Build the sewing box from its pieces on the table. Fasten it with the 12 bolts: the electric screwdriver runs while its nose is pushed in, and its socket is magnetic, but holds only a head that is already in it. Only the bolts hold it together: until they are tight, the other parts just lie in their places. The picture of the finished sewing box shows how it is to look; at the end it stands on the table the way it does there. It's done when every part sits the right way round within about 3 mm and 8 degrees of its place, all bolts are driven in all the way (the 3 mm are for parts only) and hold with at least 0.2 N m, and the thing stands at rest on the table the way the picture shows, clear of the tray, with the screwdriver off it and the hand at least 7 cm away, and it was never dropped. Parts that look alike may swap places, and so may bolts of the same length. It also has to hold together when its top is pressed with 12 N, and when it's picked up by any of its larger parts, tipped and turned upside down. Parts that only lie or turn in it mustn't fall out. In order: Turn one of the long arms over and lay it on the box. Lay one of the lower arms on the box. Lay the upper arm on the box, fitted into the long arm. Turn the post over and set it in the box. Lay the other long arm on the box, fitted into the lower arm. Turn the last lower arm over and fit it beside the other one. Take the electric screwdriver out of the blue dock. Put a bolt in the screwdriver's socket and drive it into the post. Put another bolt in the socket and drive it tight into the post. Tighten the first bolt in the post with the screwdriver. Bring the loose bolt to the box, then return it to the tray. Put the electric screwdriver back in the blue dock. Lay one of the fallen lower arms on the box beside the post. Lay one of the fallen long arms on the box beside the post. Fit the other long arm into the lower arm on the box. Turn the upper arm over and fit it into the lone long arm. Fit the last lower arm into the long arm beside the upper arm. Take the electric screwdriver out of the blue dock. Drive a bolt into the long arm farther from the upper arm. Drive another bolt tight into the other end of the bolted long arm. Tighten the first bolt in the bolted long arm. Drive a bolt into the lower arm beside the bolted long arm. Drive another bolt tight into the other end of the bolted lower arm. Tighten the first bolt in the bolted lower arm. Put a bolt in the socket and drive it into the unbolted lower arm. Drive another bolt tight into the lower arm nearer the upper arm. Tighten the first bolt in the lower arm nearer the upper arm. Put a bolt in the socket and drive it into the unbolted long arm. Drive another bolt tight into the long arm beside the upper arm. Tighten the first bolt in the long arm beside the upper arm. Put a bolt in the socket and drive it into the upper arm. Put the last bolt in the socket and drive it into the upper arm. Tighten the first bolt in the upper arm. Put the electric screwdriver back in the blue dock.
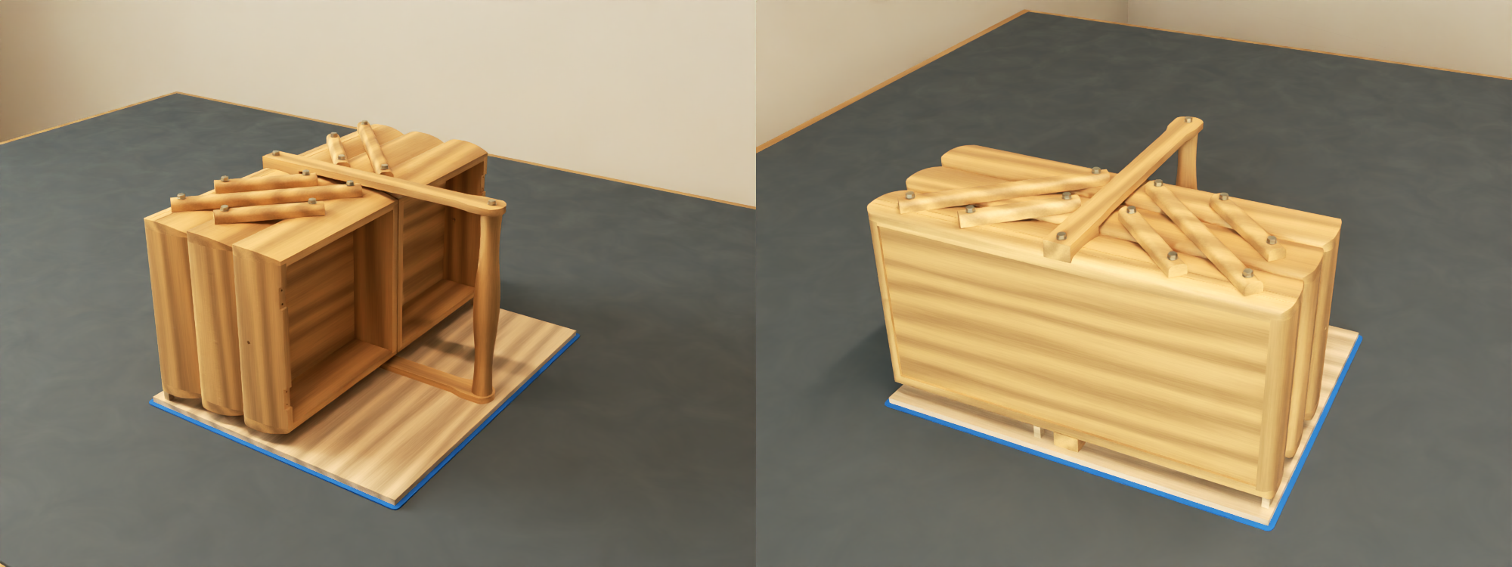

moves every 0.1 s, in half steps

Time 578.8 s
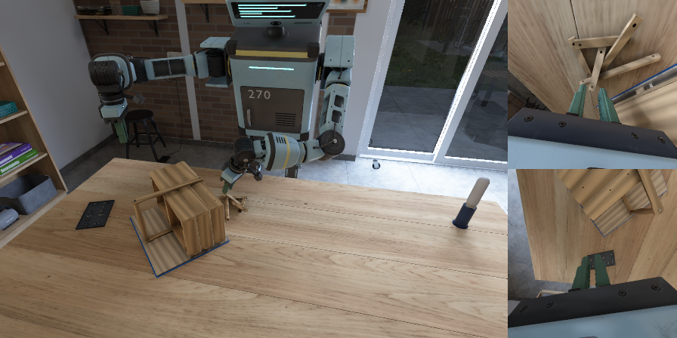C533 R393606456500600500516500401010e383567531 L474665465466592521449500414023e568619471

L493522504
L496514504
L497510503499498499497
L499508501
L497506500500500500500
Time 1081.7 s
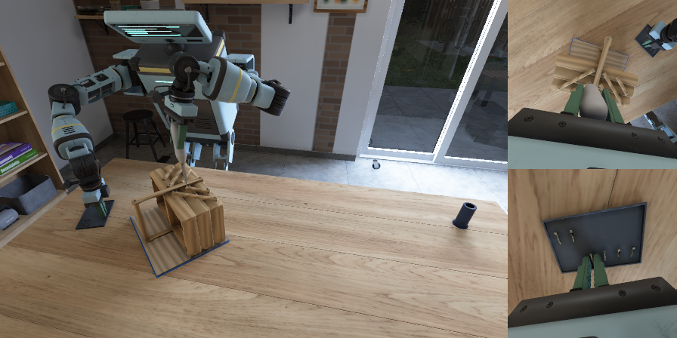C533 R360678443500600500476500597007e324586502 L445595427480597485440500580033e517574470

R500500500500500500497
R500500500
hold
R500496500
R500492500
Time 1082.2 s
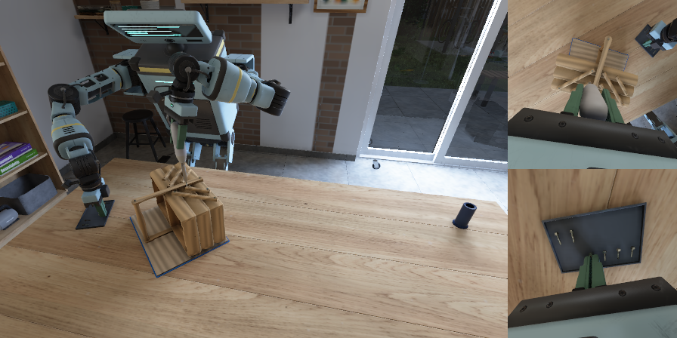C533 R360677443500600500476500597002e324586502 L445595427480597485440500580033e517574470

R500488500
R500484500
R500482500
R500484500
hold
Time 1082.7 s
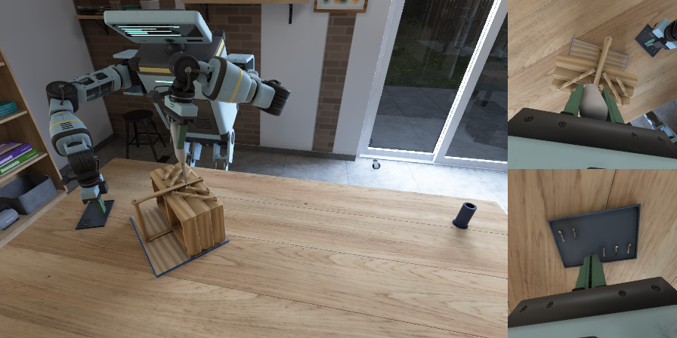C533 R360673443500600500476500597002e323584502 L445595427480597485440500580033e517574470

hold
hold
hold
R501498501
hold
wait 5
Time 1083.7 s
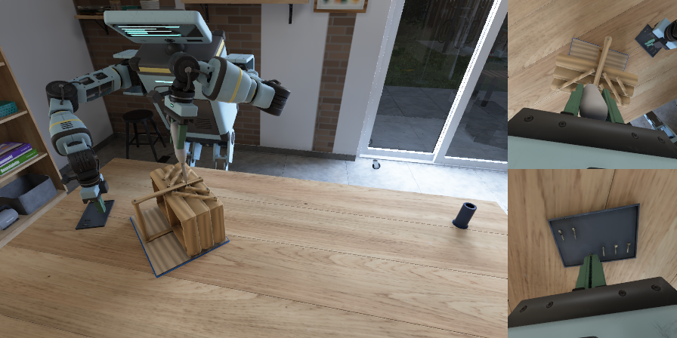C533 R360673443500600500476500597002e323584502 L445595427480597485440500580033e517574470

hold
hold
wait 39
Le492518497
Le482536493
Le478542491
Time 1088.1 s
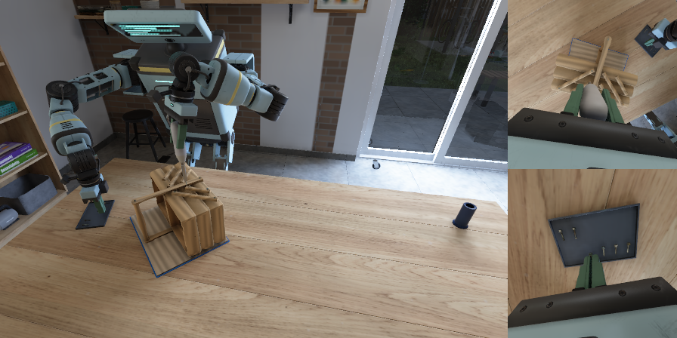C533 R360673443500600500476500597002e323584502 L445595427480597485440500580033e515578470

R499502501 Le476542492
Le473538495
Le472538497
Le475532497
hold
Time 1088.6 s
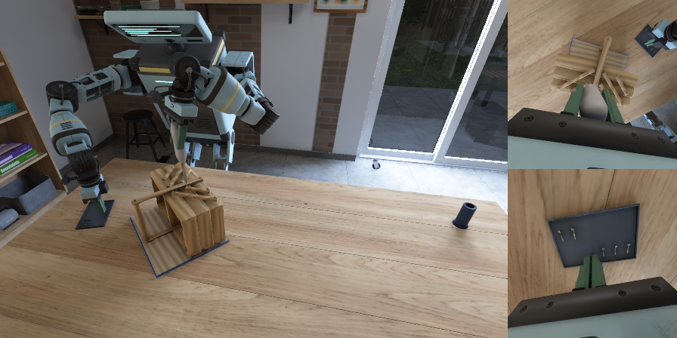C533 R360673443500600500476500597002e323584502 L445595427480597485440500580033e508589468

hold
hold
hold
hold
hold
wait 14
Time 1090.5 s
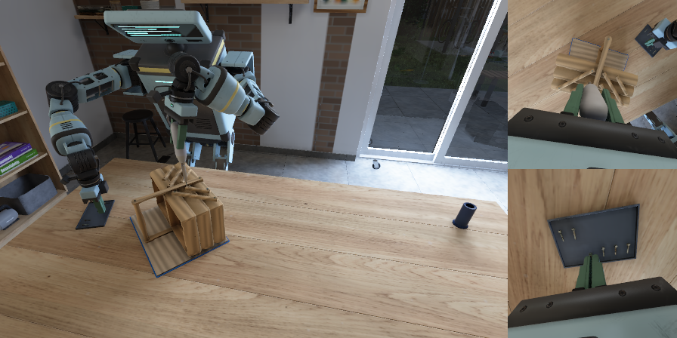C533 R360673443500600500476500597002e323584502 L445595427480597485440500580033e507589468

hold
hold
hold
hold
hold
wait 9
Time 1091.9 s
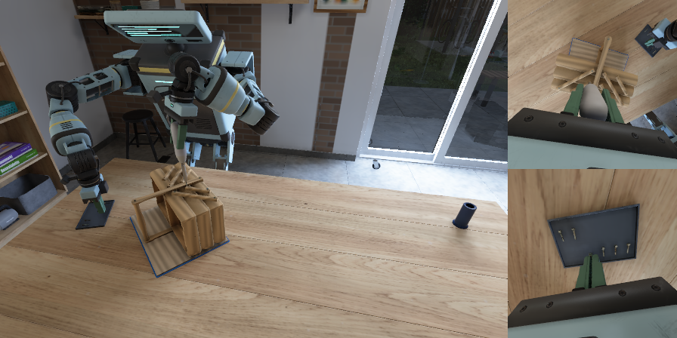C533 R360673443500600500476500597002e323584502 L445595427480597485440500580033e507589468

hold
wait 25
L501498501
L506502503
L508506506
L504506504
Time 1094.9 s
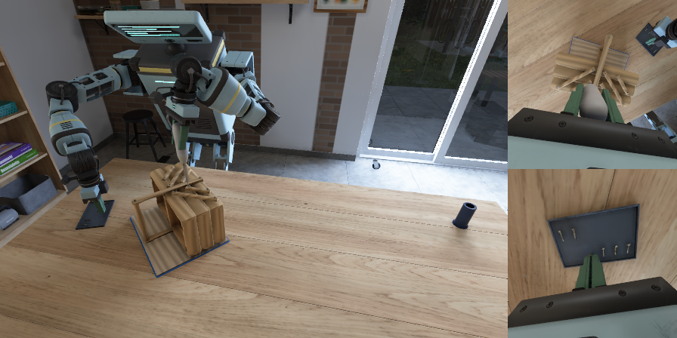C533 R360673443500600500476500597002e323584502 L446596428480597485440500580033e509590468

L501504501
hold
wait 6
L500500500
hold
L500502500
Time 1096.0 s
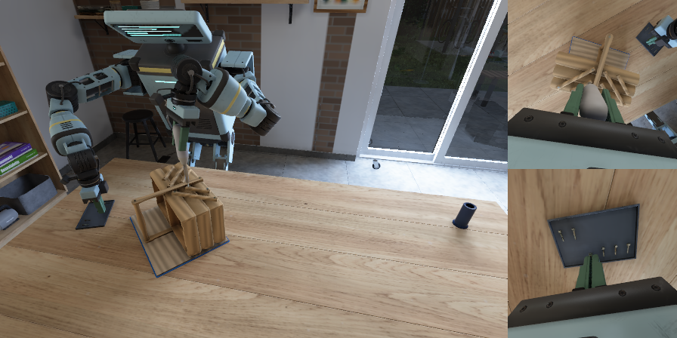C533 R360673443500600500476500597002e323584502 L446597428480597485440500580033e509591469

L500502500
L500502500
L500502500
L500502500
L500502500
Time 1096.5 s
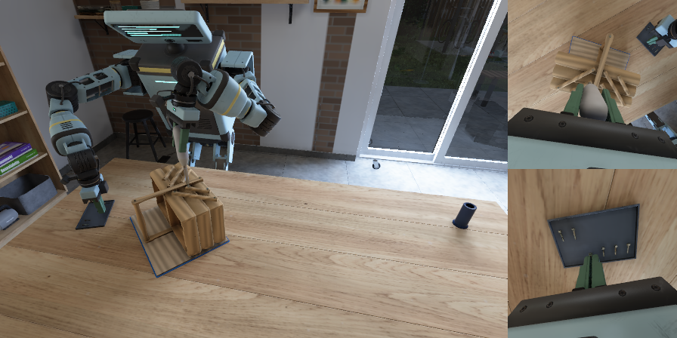C533 R360673443500600500476500597002e323584502 L446598428480597485440500580033e509591469

L499502501
L499502501
L500500500
L500500500
L500502500
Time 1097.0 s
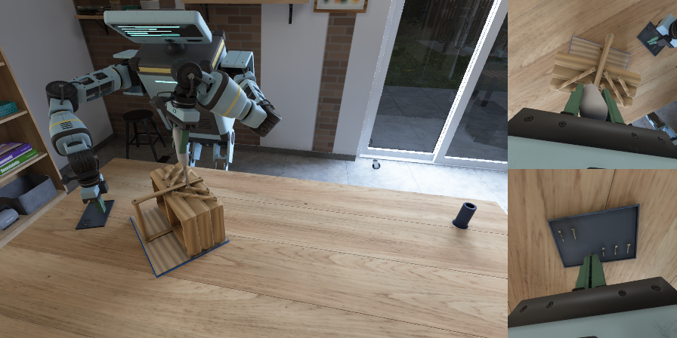C533 R360673443500600500476500597002e323584502 L446599428480597485440500580033e509592469

L501502501
L501502501
hold
L500502500
hold
L500504500
hold
L500502500
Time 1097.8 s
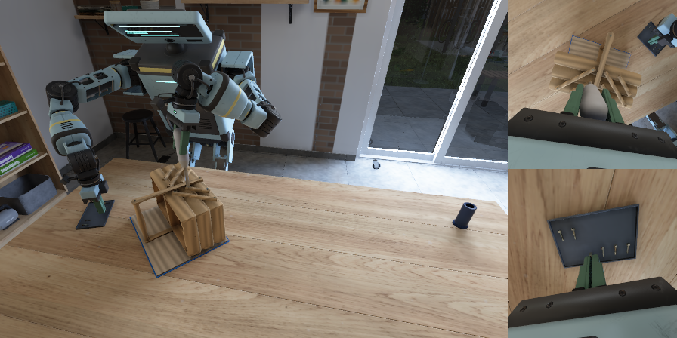C533 R360673443500600500476500597002e323584502 L446600428480597485440500580033e510593469

hold
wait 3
Le487516501
hold
hold
L500500500
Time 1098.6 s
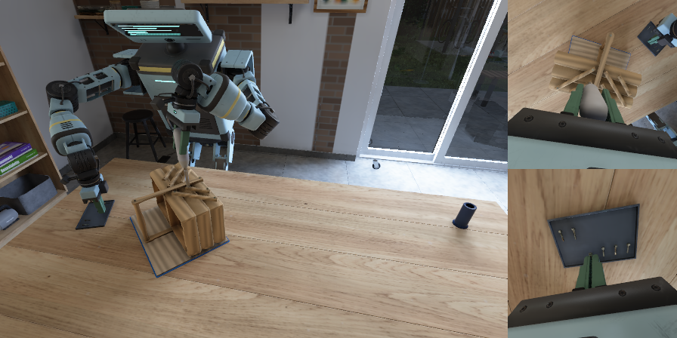C533 R360673443500600500476500597002e323584502 L446600428480597485440500580033e508594469

L499500499
hold
L497500497
hold
L501500499
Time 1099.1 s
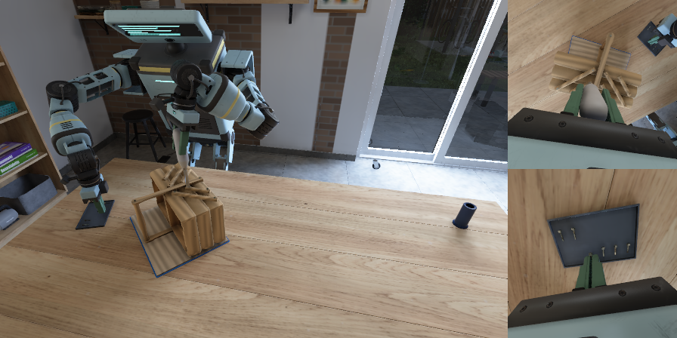C533 R360673443500600500476500597002e323584502 L446600427480597485440500580033e507594469

L503498500
L503498500
L503500503
L500500503
L497500503
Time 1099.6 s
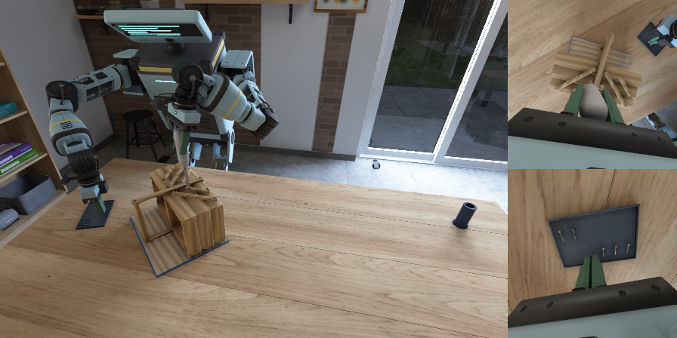C533 R360673443500600500476500597002e323584502 L446600428480597485440500580033e508595469

hold
L497500500
hold
L499500499
L500500497
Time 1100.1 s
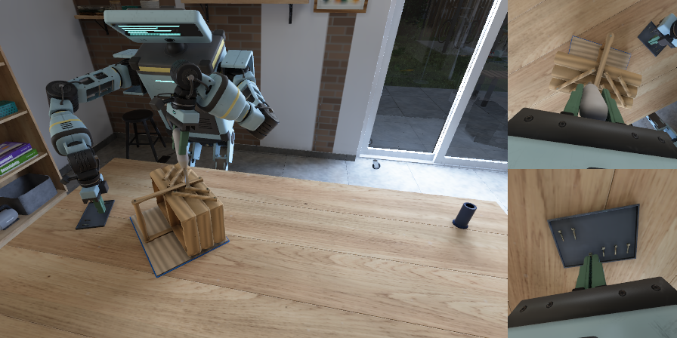C533 R360673443500600500476500597002e323584502 L446600428480597485440500580033e507594469

hold
L501500499
L503500500
hold
L501500501
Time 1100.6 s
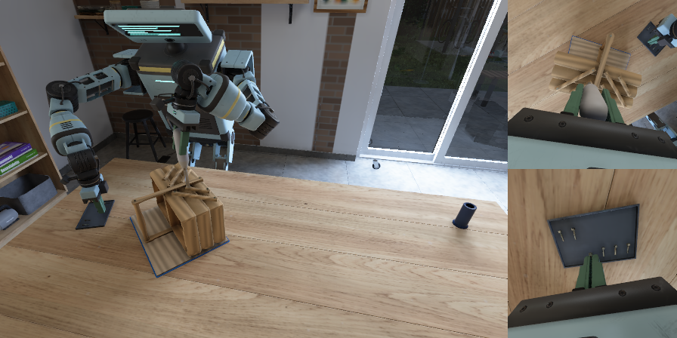C533 R360673443500600500476500597002e323584502 L446600427480597485440499580033e508594469

hold
L499500501
hold
hold
L500500500
hold
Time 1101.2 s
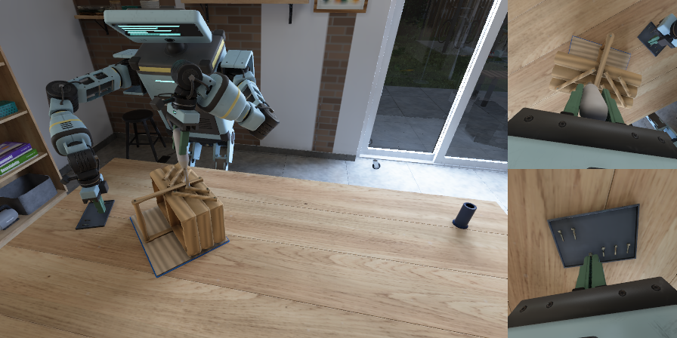C533 R360673443500600500476500597002e323584502 L446600428480597485440500580033e508594469

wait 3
L500502500
L500506500
L500508500
L500508500
L500510500
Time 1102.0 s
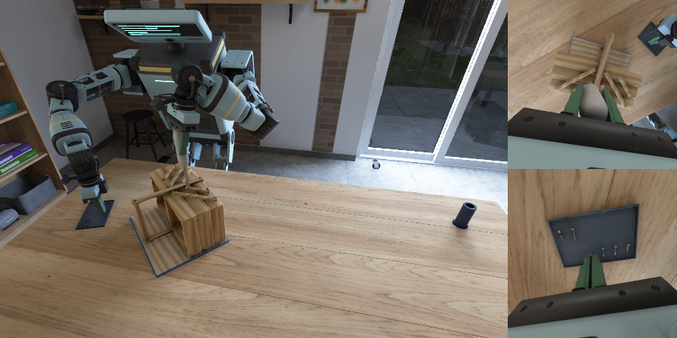C533 R360673443500600500476500597002e323584502 L446601428480597485440500580033e508595469

hold
hold
L500510500
hold
L500510500
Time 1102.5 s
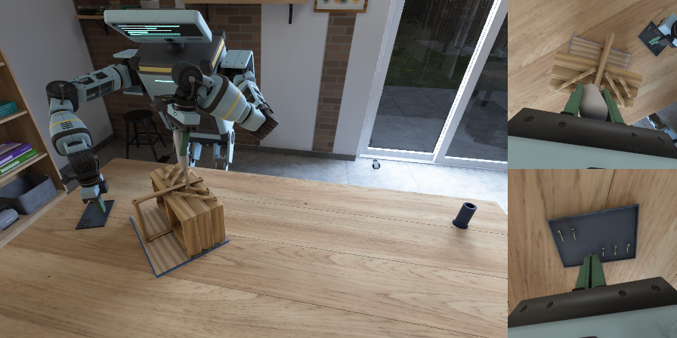C533 R360673443500600500476500597002e323584502 L446601428480597485440500580033e508595469

hold
L499510499
L499512499
hold
L500510500
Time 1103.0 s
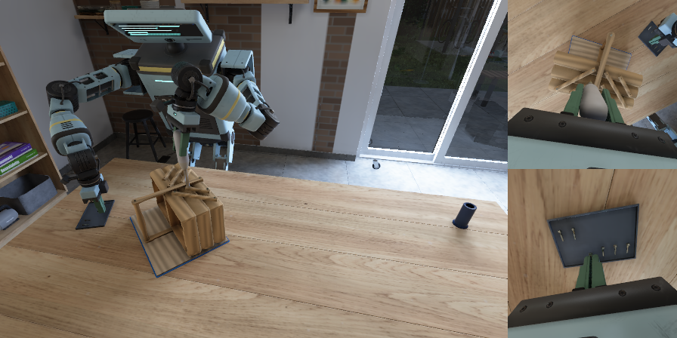C533 R360673443500600500476500597002e323584502 L446601428480597485440500580033e508595469

hold
hold
hold
hold
hold
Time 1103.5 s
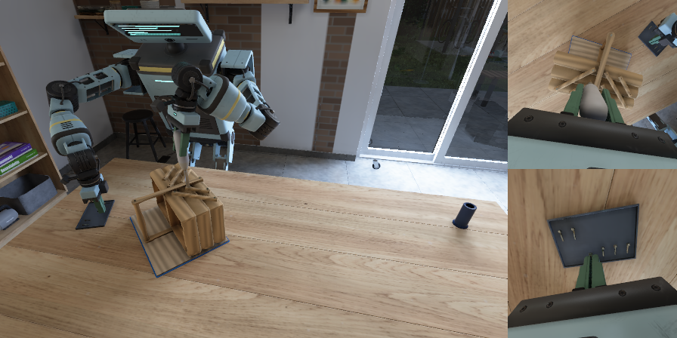C533 R360673443500600500476500597002e323584502 L446602428480597485440500580033e508595469

hold
L500510500e496514501
hold
hold
L499510499
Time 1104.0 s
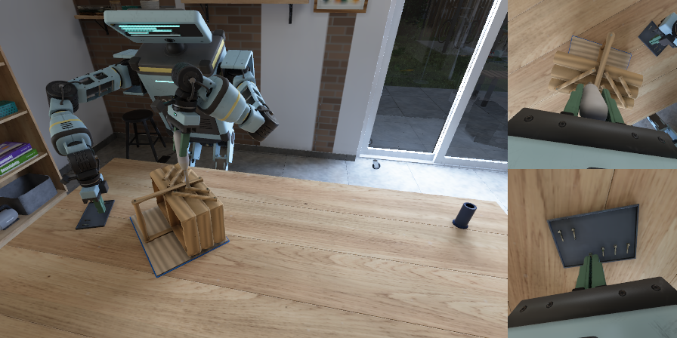C533 R360673443500600500476500597002e323584502 L446602428480597484440500580033e507596469

hold
L500510500
hold
L500510500
hold
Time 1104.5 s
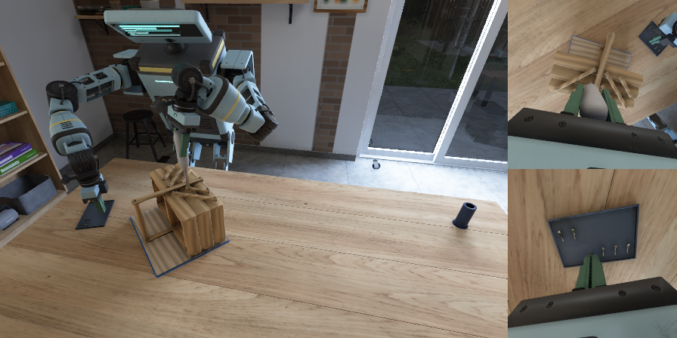C533 R360673443500600500476500597002e323584502 L446602428480597484440500580033e507597469

hold
L500512500
hold
hold
hold
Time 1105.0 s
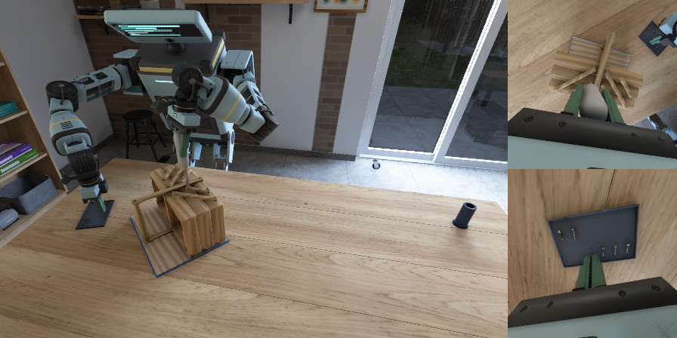C533 R360673443500600500476500597002e323584502 L446602428480597484440500580033e508597469

hold
hold
hold
L499512499
hold
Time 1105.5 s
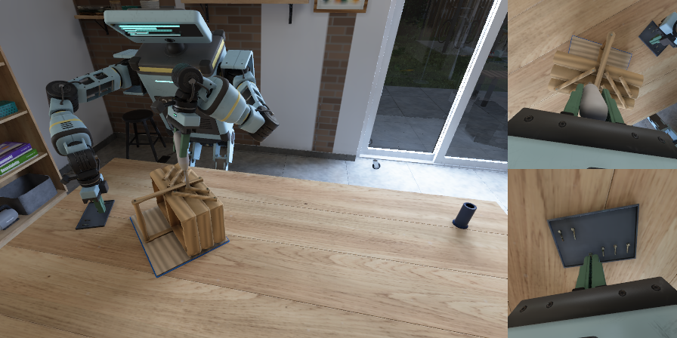C533 R360673443500600500476500597002e323584502 L446602428480597484440500580033e508597469

hold
hold
hold
hold
hold
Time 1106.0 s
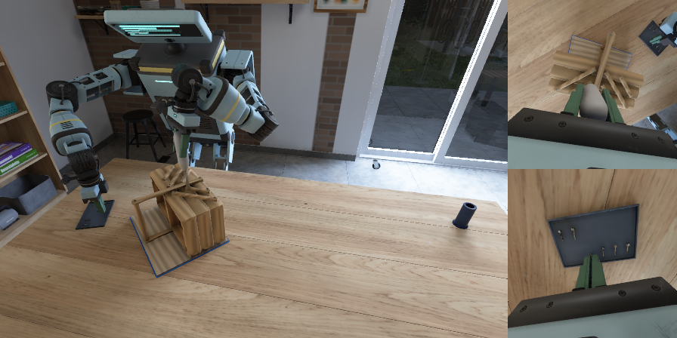C533 R360673443500600500476500597002e323584502 L446603428480597485440500580033e507597469

L500510500
L500512500
hold
hold
hold
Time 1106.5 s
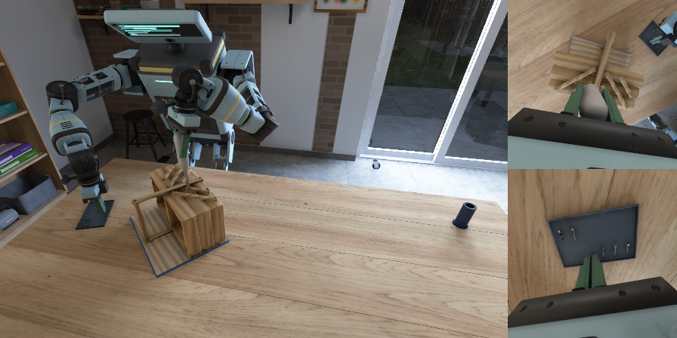C533 R360673443500600500476500597002e323584502 L446603428480597484440500580033e508597470

hold
hold
L500512500
hold
hold
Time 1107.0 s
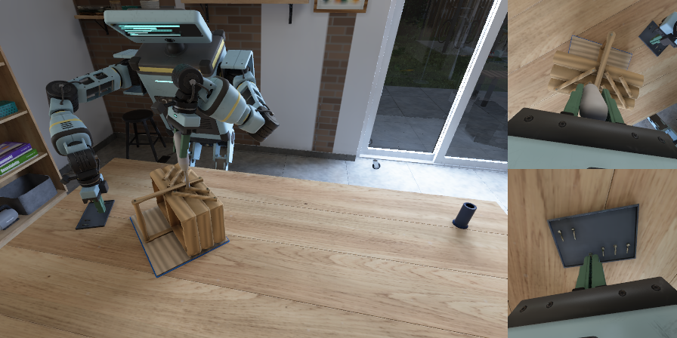C533 R360673443500600500476500597002e323584502 L446603428480597484440500580033e508597470

hold
hold
hold
hold
hold
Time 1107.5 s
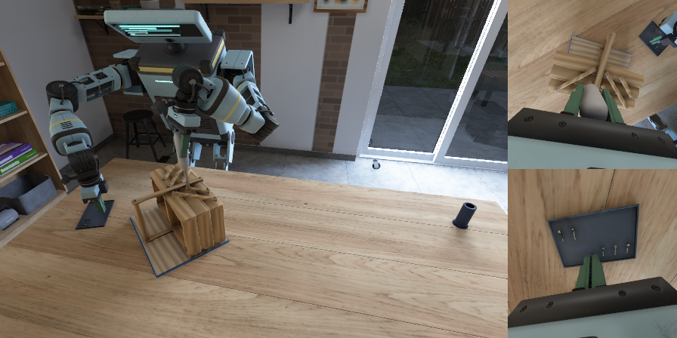C533 R360673443500600500476500597002e323584502 L446603428480597484440500580033e508597470

hold
hold
L499508499
L499498499
L500492500
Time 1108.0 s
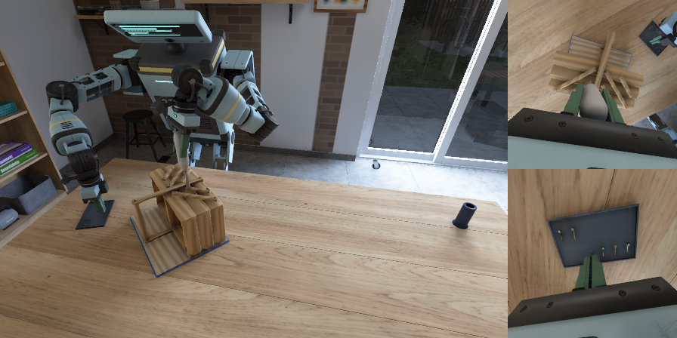C533 R360673443500600500476500597002e323584502 L446602428480597485440500580033e507597469

L500490500e507484499
L500490500
L500488500e510480499
L500492500
hold
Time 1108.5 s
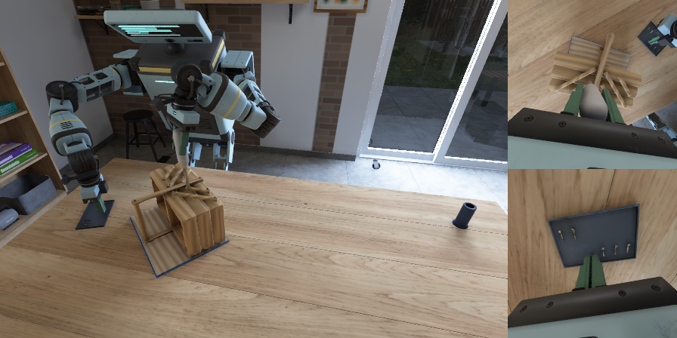C533 R360673443500600500476500597002e323584502 L446600428480597485440500580033e509593469

L500498500
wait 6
R500500500
hold
hold
L500494500
L501488501e504484499
L503478500e510472499
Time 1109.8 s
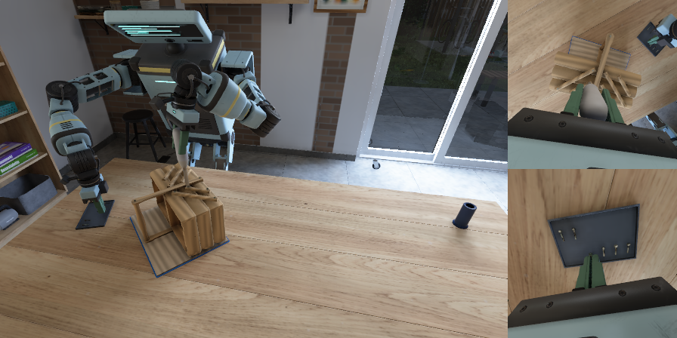C533 R360673443500600500476500597002e323584502 L446599427480597485440500580033e509592469

L509466497e516462499
L526466492e527458502
L550476485e548460512
L563488481e558464520
L560500481e553474521
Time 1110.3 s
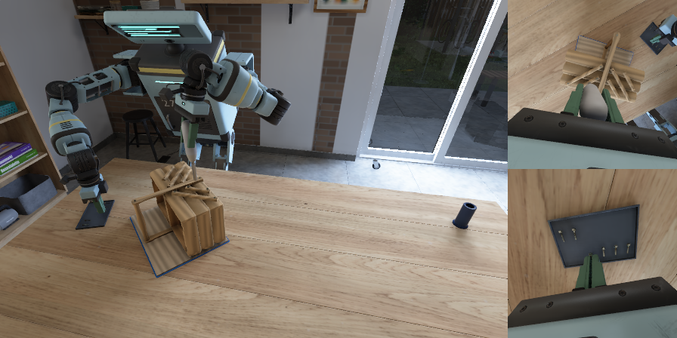C533 R359673443500600500476500597002e322584502 L455593425480597485440500580033e519581471

L543508487e538484516
L520508492
L506506497e510492504
hold
hold
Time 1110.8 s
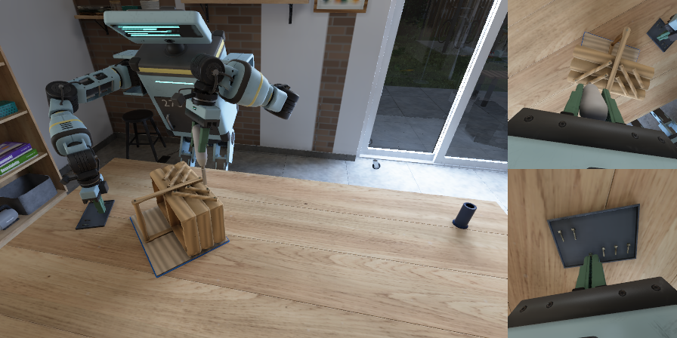C533 R360673443500600500476500597002e322584502 L461595423480597485440500580033e524579474

hold
hold
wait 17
L501502501
L506510506
L508514506
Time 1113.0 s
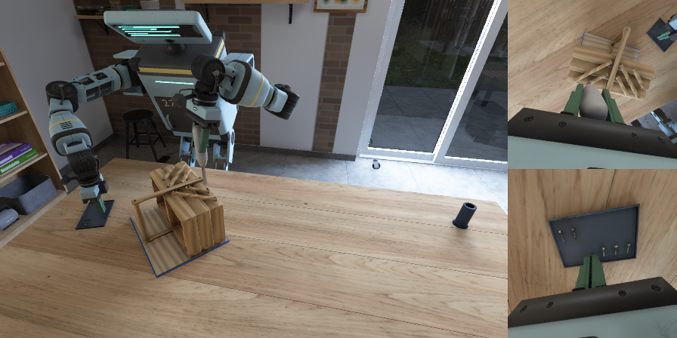C533 R360673443500600500476500597002e322584502 L461596423480597485440500580033e525579474

L506516503
L501516501
L499514501
L500510500
L500508500
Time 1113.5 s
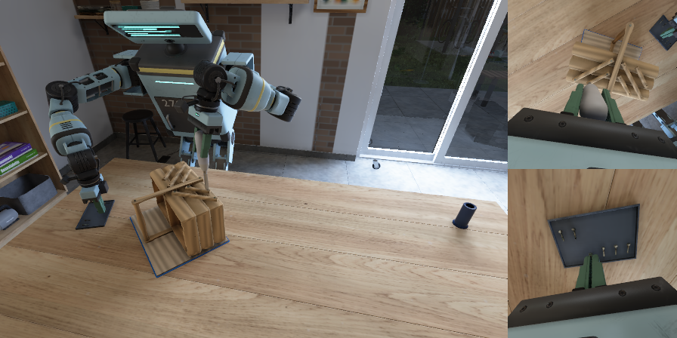C533 R360673443500600500476500597002e322584502 L462600424480597485440500580033e527582475

L500510500
L500512500
L500512500
L500512497
L500512497
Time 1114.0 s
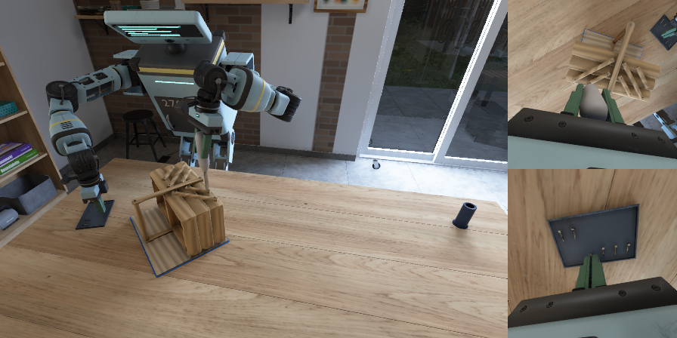C533 R360673443500600500476500597002e323584502 L462601424480597485440500580032e527582475

hold
L500510500
hold
hold
hold
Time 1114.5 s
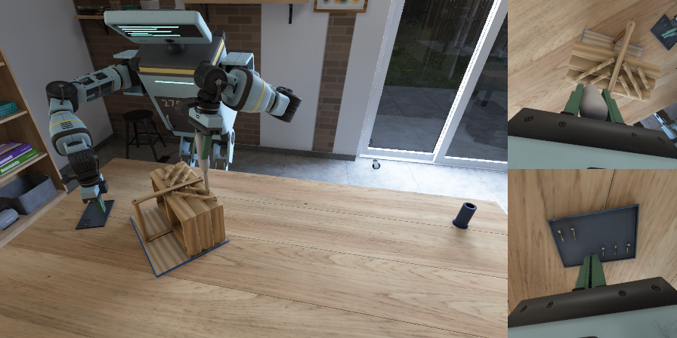C533 R360673443500600500476500597002e323584502 L462602424480597485440500580033e527582475

L499510499
hold
hold
hold
hold
